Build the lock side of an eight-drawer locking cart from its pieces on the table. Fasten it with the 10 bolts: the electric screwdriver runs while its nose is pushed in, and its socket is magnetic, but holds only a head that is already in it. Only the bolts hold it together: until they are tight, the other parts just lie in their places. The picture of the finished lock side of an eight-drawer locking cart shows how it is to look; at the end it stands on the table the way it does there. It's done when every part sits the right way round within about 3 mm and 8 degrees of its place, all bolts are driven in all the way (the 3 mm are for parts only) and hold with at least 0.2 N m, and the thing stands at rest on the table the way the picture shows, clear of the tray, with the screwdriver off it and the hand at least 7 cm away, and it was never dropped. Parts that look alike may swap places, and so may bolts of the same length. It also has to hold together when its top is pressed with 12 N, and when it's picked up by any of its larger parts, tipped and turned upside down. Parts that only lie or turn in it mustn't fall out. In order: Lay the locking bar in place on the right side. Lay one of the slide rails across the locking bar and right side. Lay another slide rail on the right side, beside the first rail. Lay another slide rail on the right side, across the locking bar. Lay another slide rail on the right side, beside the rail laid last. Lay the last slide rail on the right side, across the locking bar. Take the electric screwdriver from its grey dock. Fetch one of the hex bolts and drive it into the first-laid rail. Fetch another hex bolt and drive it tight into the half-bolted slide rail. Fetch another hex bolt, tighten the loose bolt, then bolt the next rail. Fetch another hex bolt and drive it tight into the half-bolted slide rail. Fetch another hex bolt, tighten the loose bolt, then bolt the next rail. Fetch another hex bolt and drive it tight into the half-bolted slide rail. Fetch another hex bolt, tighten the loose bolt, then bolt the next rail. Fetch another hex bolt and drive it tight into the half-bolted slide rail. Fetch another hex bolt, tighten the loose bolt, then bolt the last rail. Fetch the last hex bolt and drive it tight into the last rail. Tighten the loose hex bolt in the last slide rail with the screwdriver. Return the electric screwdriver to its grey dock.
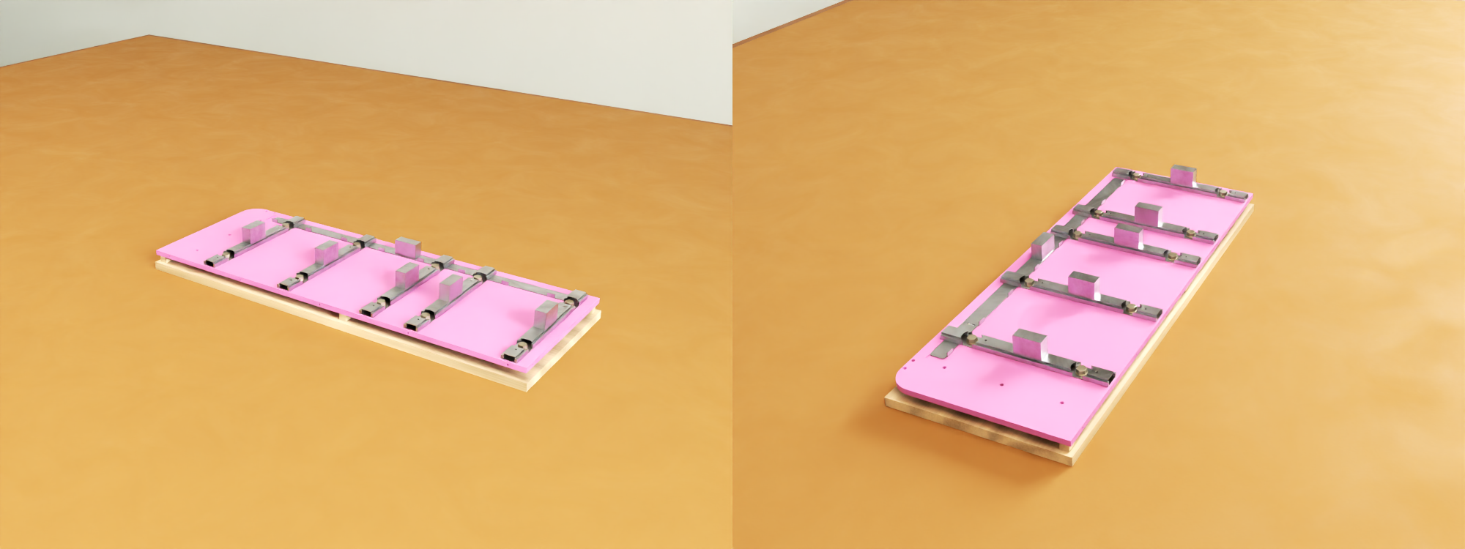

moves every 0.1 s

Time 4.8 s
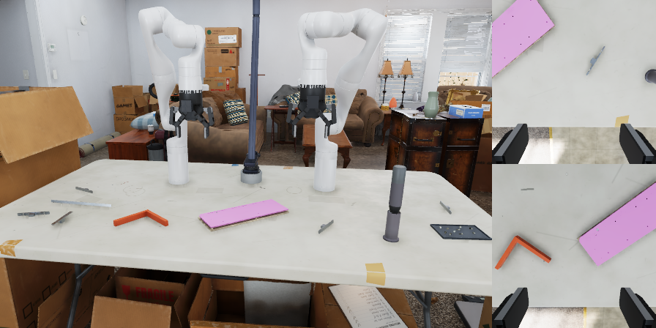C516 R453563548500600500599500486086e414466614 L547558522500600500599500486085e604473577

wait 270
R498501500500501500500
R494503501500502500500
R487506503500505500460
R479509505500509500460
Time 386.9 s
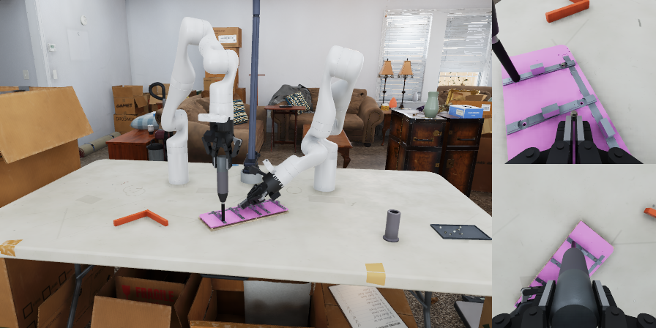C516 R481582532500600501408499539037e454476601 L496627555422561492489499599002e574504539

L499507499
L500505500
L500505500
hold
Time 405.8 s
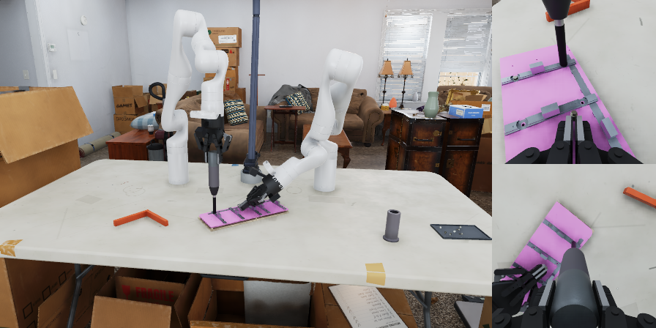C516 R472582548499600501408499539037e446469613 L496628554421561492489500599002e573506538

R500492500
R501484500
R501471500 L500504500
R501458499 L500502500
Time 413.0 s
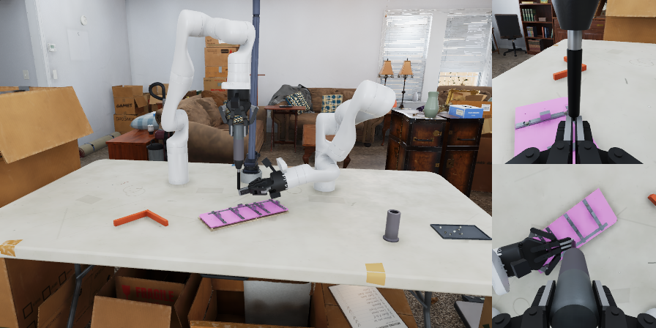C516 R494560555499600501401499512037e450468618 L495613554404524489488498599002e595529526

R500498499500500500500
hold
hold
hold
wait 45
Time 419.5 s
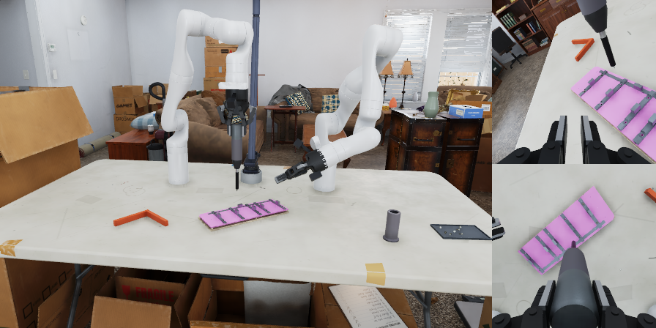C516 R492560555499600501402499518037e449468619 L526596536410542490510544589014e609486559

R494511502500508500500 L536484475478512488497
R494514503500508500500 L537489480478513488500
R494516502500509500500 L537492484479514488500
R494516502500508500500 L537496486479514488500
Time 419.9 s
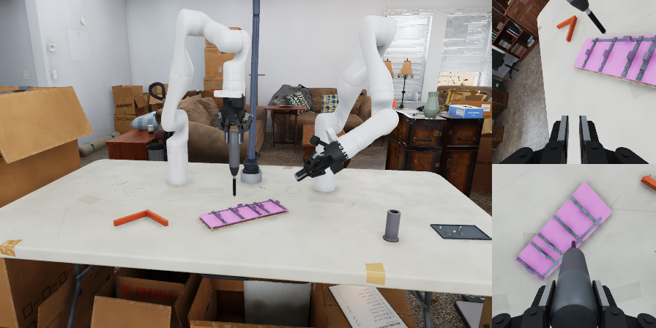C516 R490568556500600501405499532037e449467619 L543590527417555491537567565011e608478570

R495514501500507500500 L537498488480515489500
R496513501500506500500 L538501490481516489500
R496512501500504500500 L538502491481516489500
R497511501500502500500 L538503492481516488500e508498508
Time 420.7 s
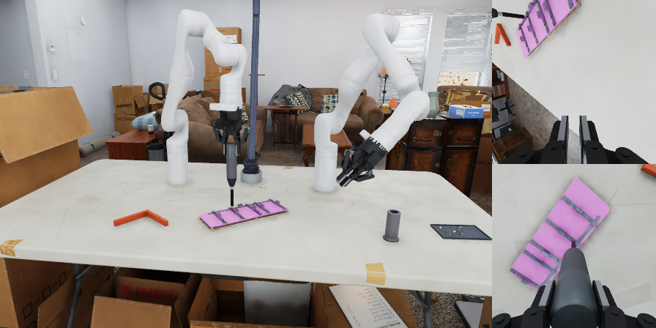C516 R487577556500600501408500539037e449468618 L576593521433574493574567497011e614475576

R500503499 L539510498484519489500
L540510499485520489500
L540510499486520489500
L540511499487521489500
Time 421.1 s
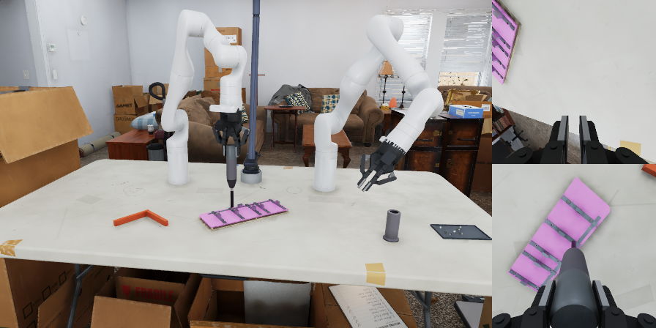C516 R487578556500600501408500539037e450468618 L593597521443582493577551462011e618476577

L540512500488521489500e512504501
L541512500488522489500
L542513500488522489500
L542512499489522489500
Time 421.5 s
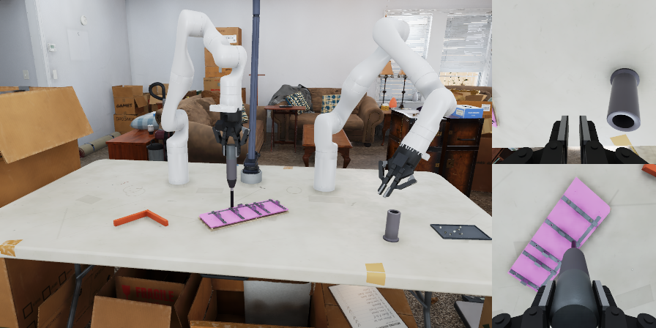C516 R487578556500600501408500539037e450468618 L611603521454589495566530431011e623479577

L541512499490522489500
L540511500491523490500
L540511500492524490500
L542511499492524489500
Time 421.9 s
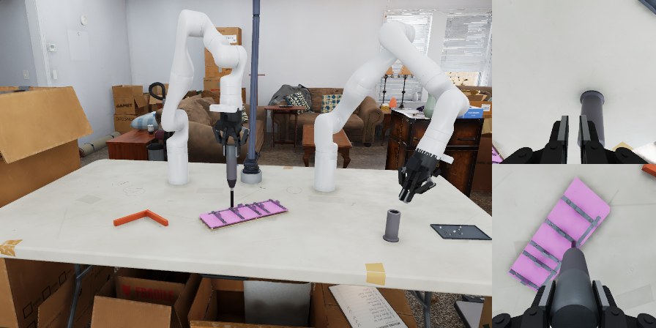C516 R487578556500600501408500539037e450468618 L628607520466594496541512410011e628481576

L542512500493524489500e515508500
L542512500494524490500
L540512500494524490500
L540511500495525490500
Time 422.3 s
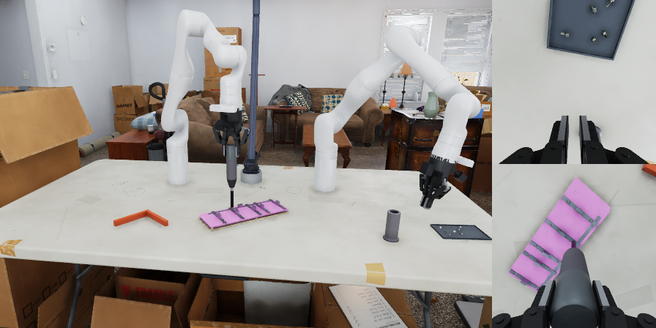C516 R487578556500600501408500539037e450468618 L646612520478598497508499400011e634485576

L541510500496525490500
L541510500497525490500
L541510500497524490500
L538512500499524491500
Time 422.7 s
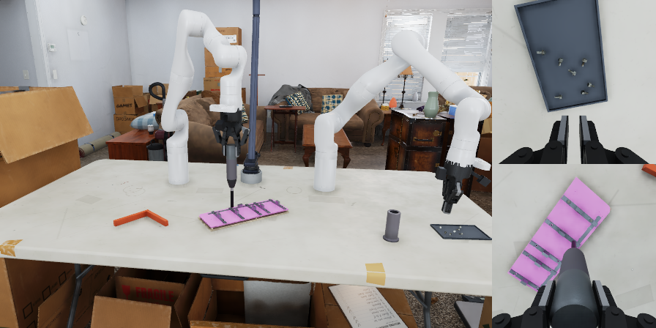C516 R487578556500600501408500539037e450468618 L663617519491600498471496404011e639489575

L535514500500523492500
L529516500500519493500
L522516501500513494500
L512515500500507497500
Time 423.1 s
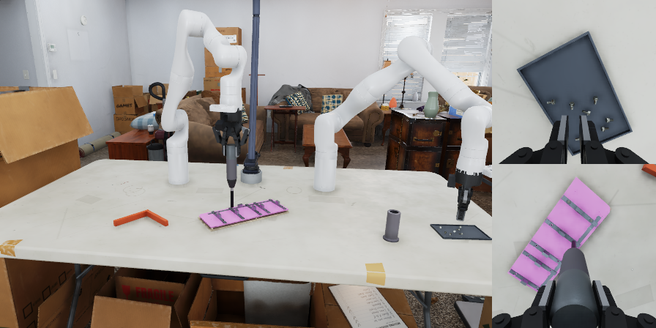C516 R487578556500600501408500539037e450468618 L674623519499600500448500414011e644494573

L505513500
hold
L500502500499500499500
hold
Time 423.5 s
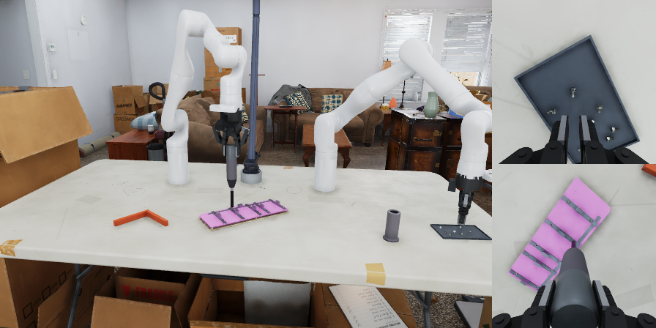C516 R487578556500600501408500539037e450468618 L675626519500600500447499415011e645495572

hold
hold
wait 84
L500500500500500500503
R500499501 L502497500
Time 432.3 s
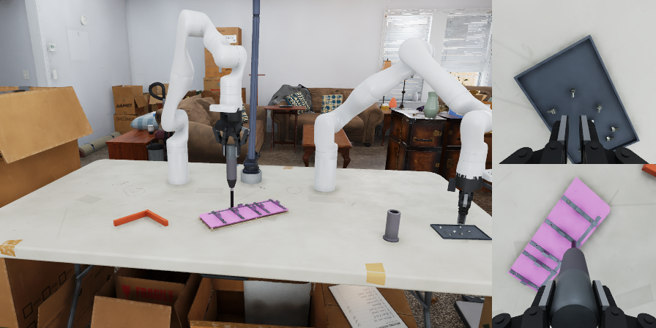C516 R487578556500600501408500539037e450468618 L675626519500600499447499415011e645495572

R500501501 L504493499
R500502501 L507492497500499500495
R500502500 L508496495
R500501499 L506504497
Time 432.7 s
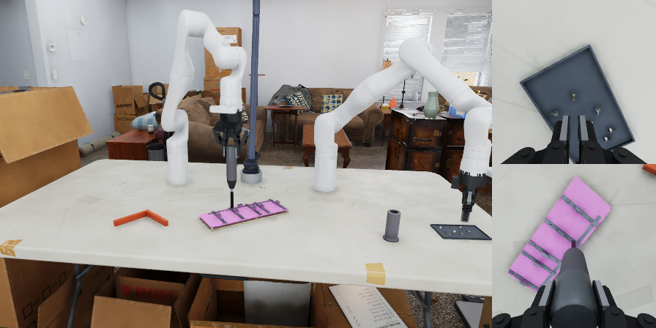C516 R487579556500600501408499539037e450468618 L677623518500600499448499415008e645495573

R500501499 L503509499
L501508499
hold
hold
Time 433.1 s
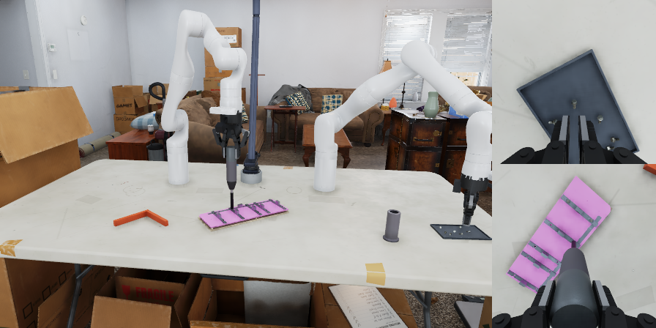C516 R487580556500600501408499539037e450468617 L678626518500600499448499415009e646497571

hold
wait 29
L500501500
L500504500
R500499500 L499508500
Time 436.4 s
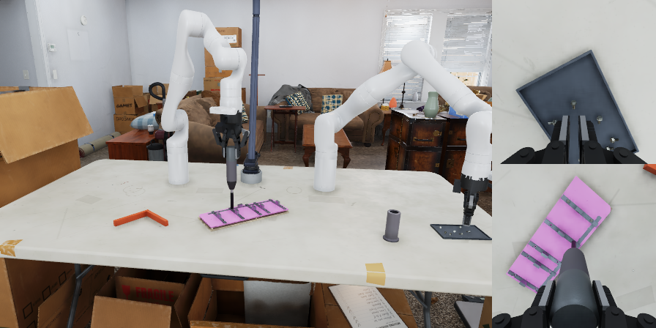C516 R487580556500600501408500539037e450468617 L678626517500600499448499415009e647498571

R500500500 L500512500e505507498
L501513500500499500500
R500501501 L501512500
L500509500
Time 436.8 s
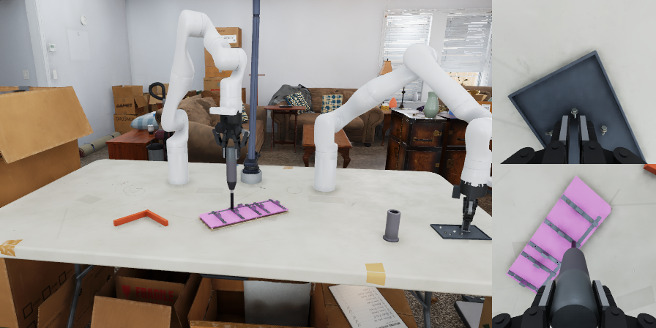C516 R487580556500600501408500539037e450468617 L678631518500600500449499414009e648500570

R500500500
L500501500
hold
hold
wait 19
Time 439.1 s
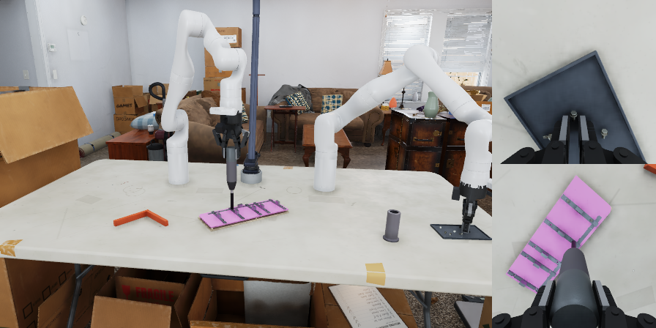C516 R487580556500600501408500539037e450468617 L678632517500600499449499414009e648501569

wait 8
L500501500500500500495
hold
hold
hold
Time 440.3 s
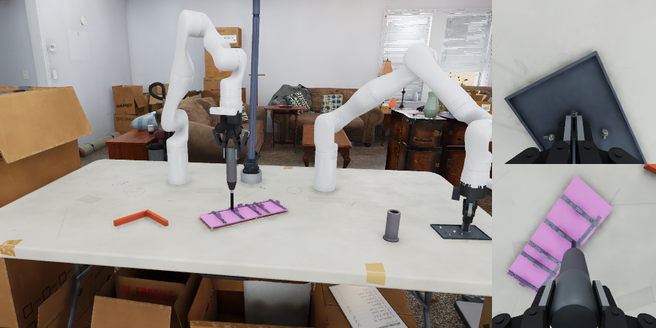C516 R487580556500600501408500539037e450468617 L678632517500600499449499414002e648501569

hold
hold
hold
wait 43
R500502500 L500496500
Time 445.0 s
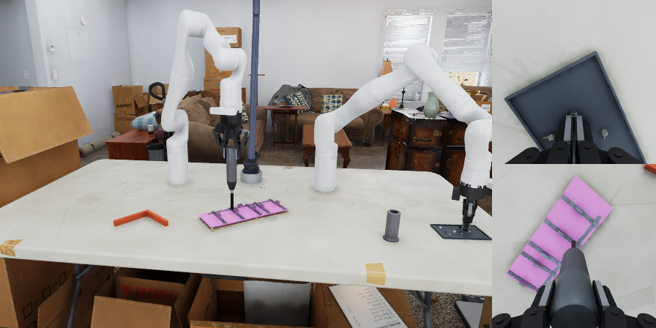C516 R487580556500600501408500539037e450468617 L678632517500600499449499414002e648501569

R500503500 L499490500
R500504500 L496478502500503500500
R500504500 L489469505501506501500
R500504500 L479464510501510503500
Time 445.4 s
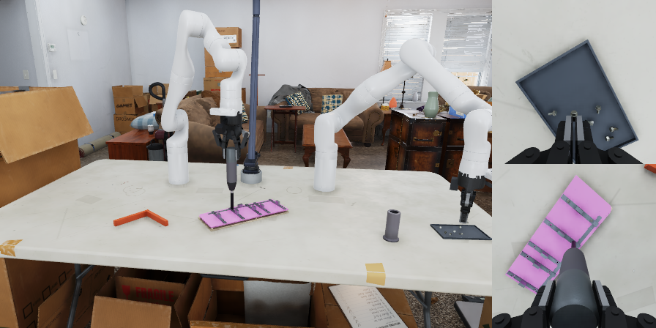C516 R488581556500600501408499539037e451469617 L675623519499600500444499417002e646496572

R500504500 L471462513501515505500
L465464517502519506500
L462467519502521507500e491479525
L459469520501522507500
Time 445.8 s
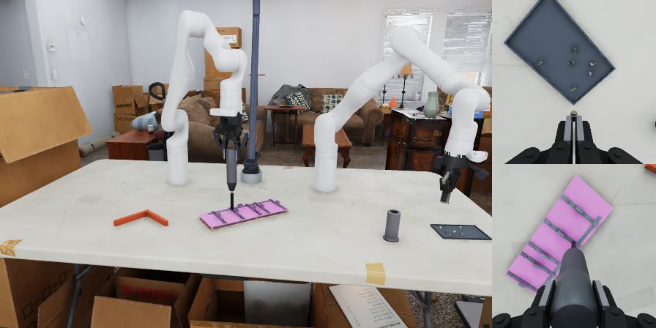C516 R488581556500600502408499539037e451469617 L660608526491600503424495435002e641486582

L459469521500522508500
L456469519500522508500
L457469520500522508500
R500501500 L456467519499522509500
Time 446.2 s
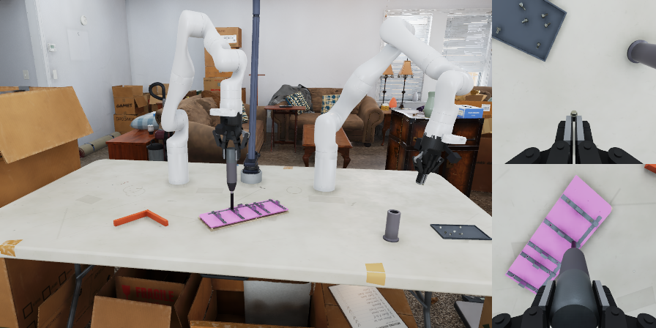C516 R488581556500600502408499539037e451469617 L644597533484598506409488459002e634477592

R501498500 L457466520499522509500
L457466519498522510500e488488523
L457467518498522510500
R500500500 L456470519498522510500
